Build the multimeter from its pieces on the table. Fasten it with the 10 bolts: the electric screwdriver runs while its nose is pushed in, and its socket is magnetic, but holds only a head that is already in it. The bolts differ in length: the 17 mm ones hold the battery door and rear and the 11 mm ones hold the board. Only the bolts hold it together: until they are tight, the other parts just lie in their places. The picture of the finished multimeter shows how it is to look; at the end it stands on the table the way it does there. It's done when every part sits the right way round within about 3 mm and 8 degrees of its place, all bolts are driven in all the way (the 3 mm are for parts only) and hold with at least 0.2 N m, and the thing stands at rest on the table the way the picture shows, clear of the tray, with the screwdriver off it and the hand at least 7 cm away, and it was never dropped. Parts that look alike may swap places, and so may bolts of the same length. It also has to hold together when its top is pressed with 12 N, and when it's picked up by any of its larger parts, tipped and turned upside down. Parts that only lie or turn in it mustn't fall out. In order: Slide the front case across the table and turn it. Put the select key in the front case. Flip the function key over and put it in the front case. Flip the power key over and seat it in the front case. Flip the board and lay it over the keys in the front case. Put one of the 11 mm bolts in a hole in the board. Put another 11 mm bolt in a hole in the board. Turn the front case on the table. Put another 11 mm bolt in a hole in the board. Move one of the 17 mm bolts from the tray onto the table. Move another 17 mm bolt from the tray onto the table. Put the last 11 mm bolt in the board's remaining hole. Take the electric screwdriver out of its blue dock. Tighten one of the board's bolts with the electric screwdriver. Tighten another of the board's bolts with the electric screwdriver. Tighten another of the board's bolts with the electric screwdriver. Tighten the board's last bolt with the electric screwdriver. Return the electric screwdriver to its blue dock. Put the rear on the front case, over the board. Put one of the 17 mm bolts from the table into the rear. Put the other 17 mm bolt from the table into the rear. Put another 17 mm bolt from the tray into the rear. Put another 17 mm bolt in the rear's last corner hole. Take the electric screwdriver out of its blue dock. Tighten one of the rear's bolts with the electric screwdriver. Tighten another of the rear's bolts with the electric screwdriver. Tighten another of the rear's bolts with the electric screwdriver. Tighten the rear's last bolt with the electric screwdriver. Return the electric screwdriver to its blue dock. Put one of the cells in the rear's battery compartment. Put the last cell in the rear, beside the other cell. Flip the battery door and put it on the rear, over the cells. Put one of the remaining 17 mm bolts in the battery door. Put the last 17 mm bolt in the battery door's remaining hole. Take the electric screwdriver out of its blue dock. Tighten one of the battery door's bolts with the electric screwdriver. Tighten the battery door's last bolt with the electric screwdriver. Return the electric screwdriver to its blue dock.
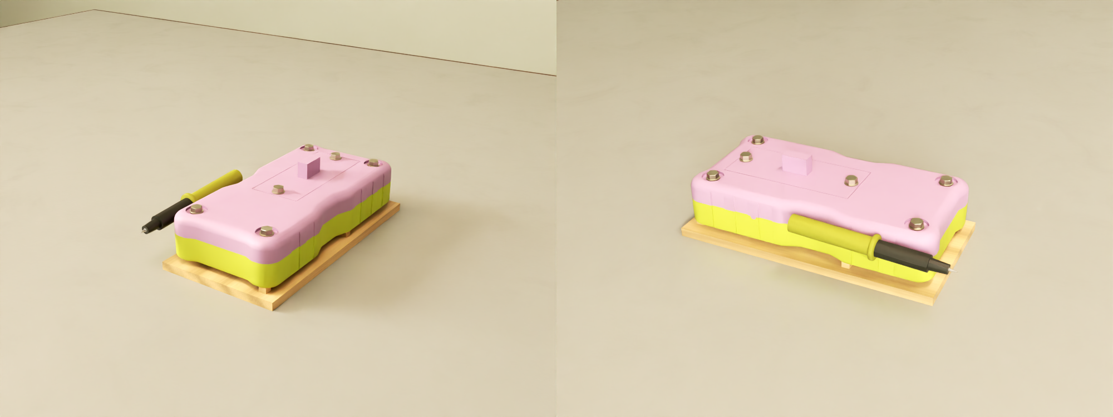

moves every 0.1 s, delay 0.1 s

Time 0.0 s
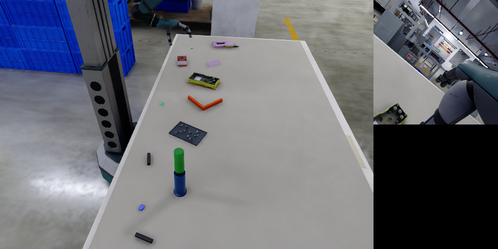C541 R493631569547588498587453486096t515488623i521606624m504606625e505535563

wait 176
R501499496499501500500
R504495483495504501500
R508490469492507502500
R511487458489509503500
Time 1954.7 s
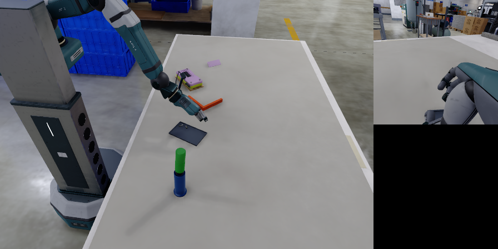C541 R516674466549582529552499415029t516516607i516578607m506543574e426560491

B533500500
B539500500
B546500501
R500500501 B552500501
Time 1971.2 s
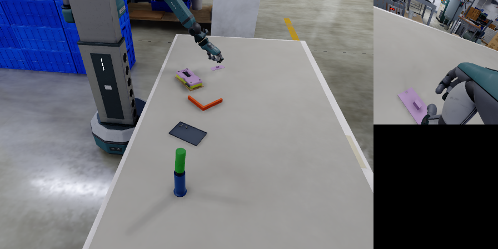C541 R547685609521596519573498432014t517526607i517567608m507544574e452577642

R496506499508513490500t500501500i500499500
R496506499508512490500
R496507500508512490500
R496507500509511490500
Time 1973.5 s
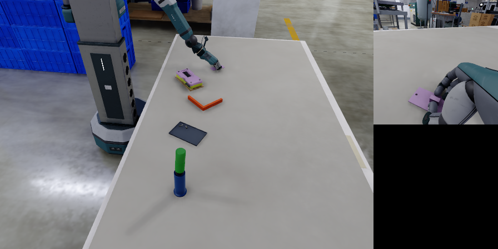C541 R552697613551581530550500413006t517531607i518561608m507544574e454590643

Rt500502500i500495500
Rt500503500i500495500
Rt500503500i500495500
Rt501503499i501495499
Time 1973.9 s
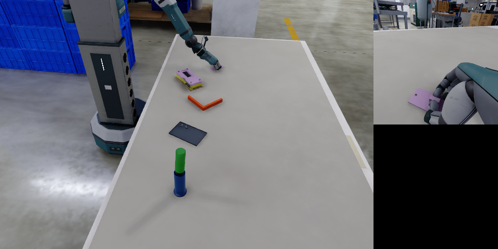C541 R552696613551581530550500413000t517534607i519555609m507544574e454590643

Rt500500498i500498498
Rt501502497i501497497m500500497
Rt501503498i501497497
Rt501504499i501496498m500500497
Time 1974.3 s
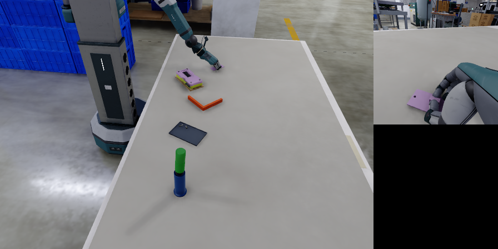C541 R552696613551581530550500413000t518535605i519554608m507544573e454590643

Rt500504499m500500497
Rm500500497
Rm500500497
Rm500500497
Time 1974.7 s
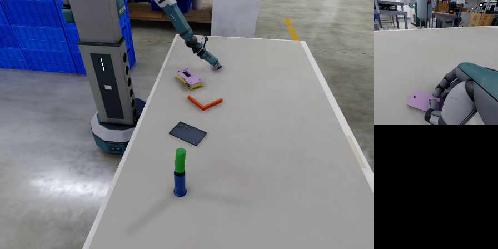C541 R552696613551581530550500413000t518535606i519554608m507544569e454590643

Rm500500497
Rm500500497
Rm500500497
hold
Rm500501498
R500500500499499501500
R500500500497497503500
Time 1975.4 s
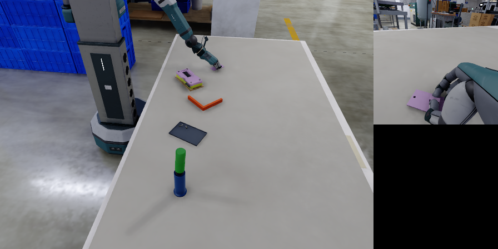C541 R552696613551581530550500413000t518535606i519554608m507545563e454590643

R500500500496494506500
R500499501495493508500
R500499501495492508500
R501500500494492508500
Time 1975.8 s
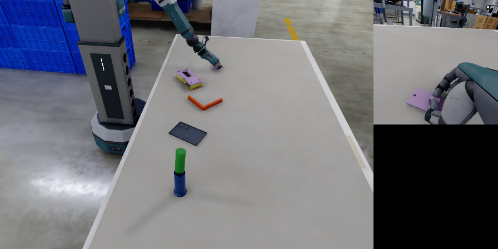C541 R551697613544585529555500416000t518535606i519554608m507545563e454589643

R500500500494491508500
R500500500494491507500
R501500500494491507500
R501500500494491506500
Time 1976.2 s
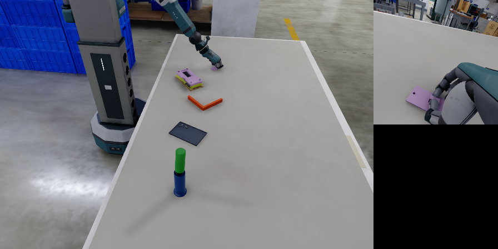C541 R551697613530592525566500424000t518535606i519554608m507545563e454590643

R501500500494491506500
R500500500494491506500
R500500500494490506500
R500500501494490505500
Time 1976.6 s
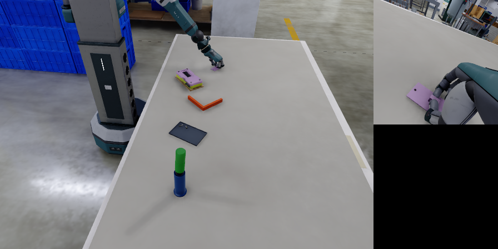C541 R551697613519596521574500433000t518535606i519554608m507545563e454591643

R500500501494490504500
R500500500494490504500
R501500500494490504500
R501500500493490504500
